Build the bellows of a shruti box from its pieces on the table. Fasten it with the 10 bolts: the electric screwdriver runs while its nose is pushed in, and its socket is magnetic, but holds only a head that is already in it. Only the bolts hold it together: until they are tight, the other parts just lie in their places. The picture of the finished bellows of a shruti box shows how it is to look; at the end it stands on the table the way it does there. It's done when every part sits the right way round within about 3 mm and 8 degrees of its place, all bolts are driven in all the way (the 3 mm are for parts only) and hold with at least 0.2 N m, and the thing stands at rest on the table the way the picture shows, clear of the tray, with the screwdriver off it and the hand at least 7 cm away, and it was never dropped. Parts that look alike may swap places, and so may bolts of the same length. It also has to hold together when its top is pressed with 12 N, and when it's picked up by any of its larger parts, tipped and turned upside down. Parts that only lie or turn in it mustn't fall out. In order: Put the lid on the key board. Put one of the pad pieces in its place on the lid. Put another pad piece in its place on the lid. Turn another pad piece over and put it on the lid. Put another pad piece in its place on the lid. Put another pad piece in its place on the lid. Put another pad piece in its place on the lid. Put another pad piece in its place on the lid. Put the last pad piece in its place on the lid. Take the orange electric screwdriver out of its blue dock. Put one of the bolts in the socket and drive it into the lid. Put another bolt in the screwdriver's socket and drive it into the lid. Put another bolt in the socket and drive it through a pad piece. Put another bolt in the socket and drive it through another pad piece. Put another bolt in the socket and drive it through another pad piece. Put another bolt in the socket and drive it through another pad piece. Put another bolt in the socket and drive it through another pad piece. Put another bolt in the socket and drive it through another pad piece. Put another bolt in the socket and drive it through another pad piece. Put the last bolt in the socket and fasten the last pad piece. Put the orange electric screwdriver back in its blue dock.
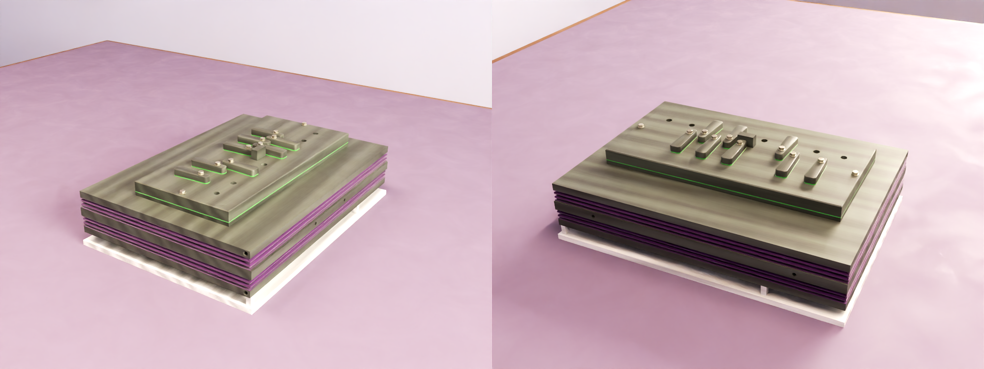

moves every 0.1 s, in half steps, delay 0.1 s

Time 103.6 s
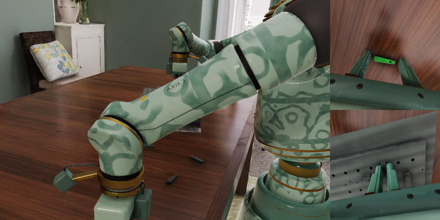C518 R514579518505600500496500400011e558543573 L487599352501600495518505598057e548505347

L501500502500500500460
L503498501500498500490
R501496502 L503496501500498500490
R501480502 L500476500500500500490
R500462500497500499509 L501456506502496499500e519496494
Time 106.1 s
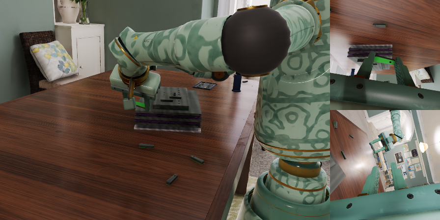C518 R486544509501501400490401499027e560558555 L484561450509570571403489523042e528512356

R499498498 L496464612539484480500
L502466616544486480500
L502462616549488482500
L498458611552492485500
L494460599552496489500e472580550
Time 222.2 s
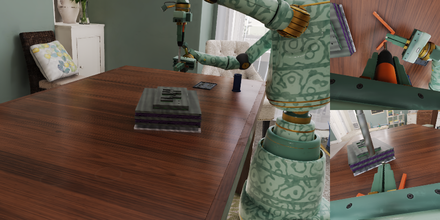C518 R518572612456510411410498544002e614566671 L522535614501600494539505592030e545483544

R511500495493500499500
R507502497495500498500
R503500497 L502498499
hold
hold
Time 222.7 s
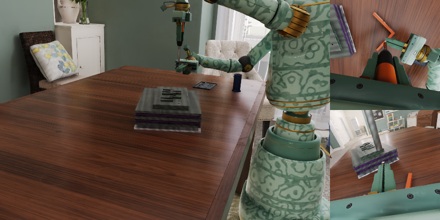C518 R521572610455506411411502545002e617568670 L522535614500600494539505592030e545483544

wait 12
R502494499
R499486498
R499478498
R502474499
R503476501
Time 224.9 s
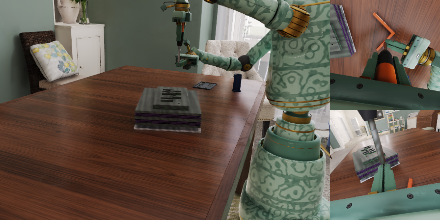C518 R521566610455506411411502545002e616568671 L522535614500600494539505592030e545483544

R502482499
R502482499
R502484499
R502486499
R502492499
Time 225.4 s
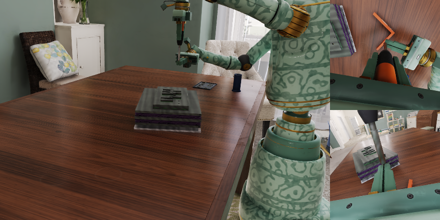C518 R521564610455507411411502545002e616567672 L522534614500600494539505592030e545482544

R502496499
R502502499
R502506499
R502508499
hold
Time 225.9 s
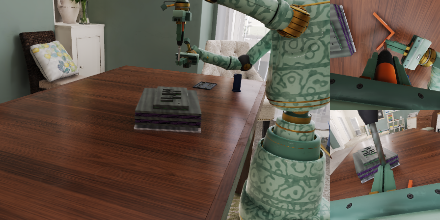C518 R521564610455506411411502545001e616567671 L522534614500600494539505592030e545483544

hold
hold
hold
hold
hold
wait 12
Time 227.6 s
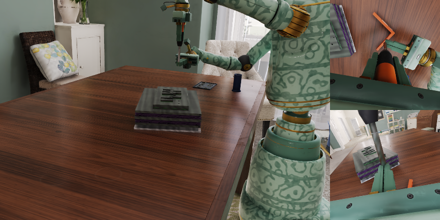C518 R521565610455506411411502545000e616568671 L522535614501600494539505592030e545483544

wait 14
R502498499500500500515
R502500499500500500514
hold
hold
hold
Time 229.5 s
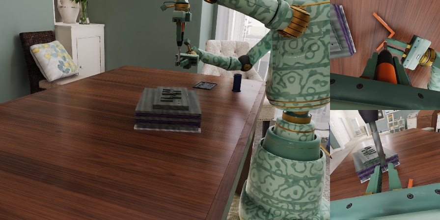C518 R521565610455506411411502545015e616568671 L522535614500600494539505592030e545483544

R508496512
R515494528500500500495
R525498546502500490500
R535506557507502477500
R536516554513506461500 L499494487
R531524543518510448500 L497488469
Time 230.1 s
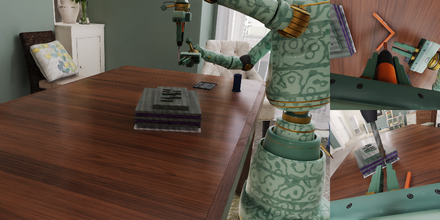C518 R527566620455514412412511547009e622567683 L522535614500600494539505592030e545483543

R528528533520514443500 L494488439
R529530531522516442500 L495492412
R530528532522520442500 L494496395
R528526533523524444500 L492500390
R529526535524528445500 L492502390
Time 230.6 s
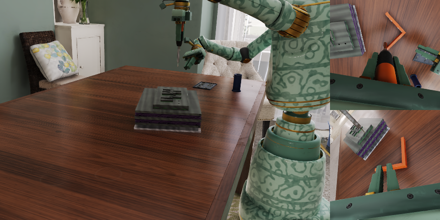C518 R534572629459548422431539561009e621558695 L520533597500600495539505592030e546483528

R531524534524532447500 L493504391
R532524536527534448500 L491502392
R531524534529536452500 L489502393
R529524535529538456500 L490500395
R530522532529542458500 L491500397
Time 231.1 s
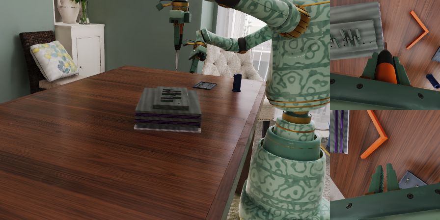C518 R543580639471582451479544587009e616544704 L517535566500600495539505592030e554488501

R531522534533544461500 L491498397
R530520537534544465500 L492498394
R527518536532540470500 L491496392
R526514532529536476500 L489496393
R521512523523530483500 L488498396
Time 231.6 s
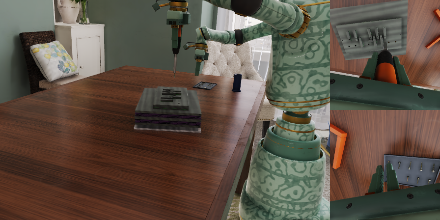C518 R549585647486597482521520596009e610535704 L515535542500600495539505592030e563493488

R516508517518522487500 L490500395
R511504510512514492500 L492502396
R509502505509510496500e495498494 L491506399
R508502503505506498500 L493514411
R505502502503504497500 L495526426
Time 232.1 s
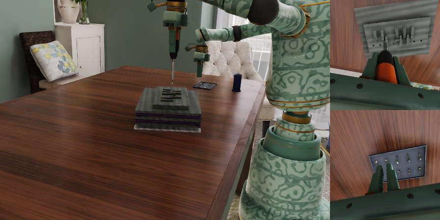C518 R553588651495600500541502591009e607531702 L511536513501600495539505592030e573499478

L499532444
L499532459
L498522472
L499516483
L500510491
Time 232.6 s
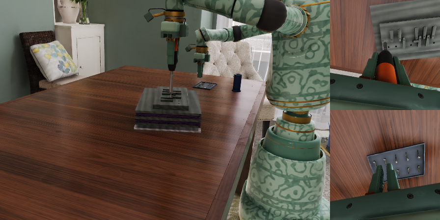C518 R554588651496600501542501591009e606531702 L510544501501600494539505592030e576503475

L501506493
L501502497
hold
hold
hold
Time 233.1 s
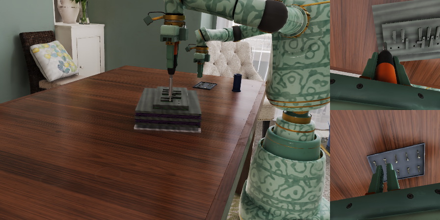C518 R554588651496600501542501591009e606531702 L510545500501600494539505592030e577503475

hold
hold
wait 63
R502500499 L502498499
R505514498 L504502498
R509530496 L505506498
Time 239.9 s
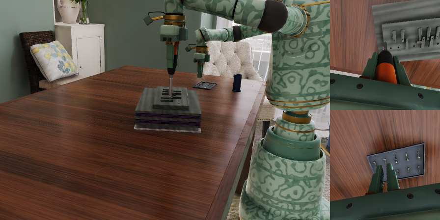C518 R554588651496600501542501591009e607531702 L510546499501600494539505592030e577503475

R514538496 L505506498
R514538496 L504502500
R510530498 L503502501
R505522498 L503504501
R502516499 L502504499
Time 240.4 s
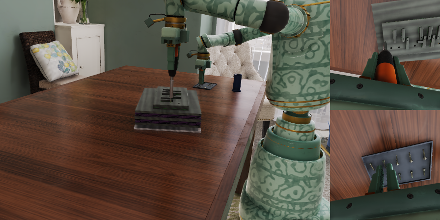C518 R556597650496600501542501591009e608536701 L511547499501600494539505592030e578504474

R503514501 L502502499
R503512501 L502502499
R501508502 L501502502
R500504500 L501502502
L501502502
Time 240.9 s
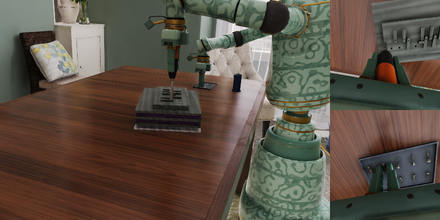C518 R556600650496600501542501591009e609538701 L511549499501600494539505592030e578504474

hold
hold
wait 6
L500498500
L500496500
hold
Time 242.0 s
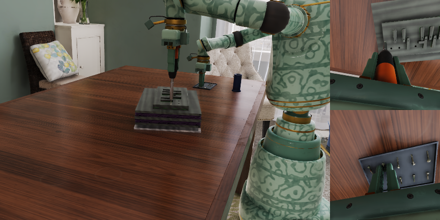C518 R556600650496600501542501591009e609538701 L511549499500600494539505592030e578504474

L500496500
L500498500
L500500500
L500502500
hold
hold
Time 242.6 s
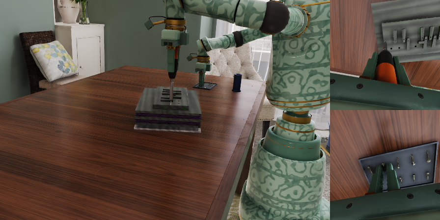C518 R556600650496600501542501591009e609538701 L511549499501600494539505592030e578504474

hold
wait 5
L501502502
L501506502
L500508500
L502510499
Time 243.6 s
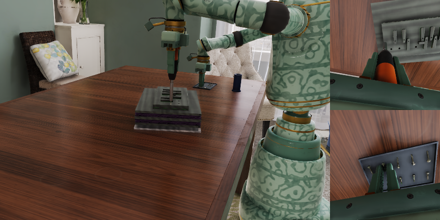C518 R556600650496600501542501591009e609538701 L511550499501600494539505592030e578504474

L502512499
L500514500
L500514500
hold
L500506500
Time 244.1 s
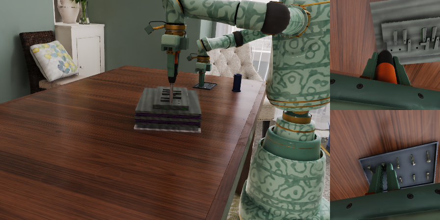C518 R556600650496600501542501591009e609538700 L511553499500600494539505592030e578505474

hold
L500508500
hold
hold
hold
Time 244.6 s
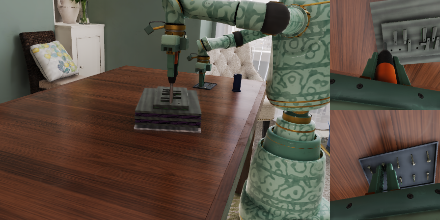C518 R556600650496600501542501591009e609538701 L511553499500600494539505592030e578505474

hold
L502508499
hold
hold
hold
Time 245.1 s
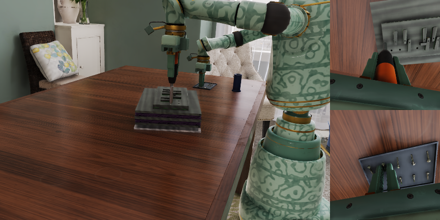C518 R556600650496600501542501591009e609538701 L511553499500600494539505592030e578505474

hold
hold
hold
hold
Le498520501
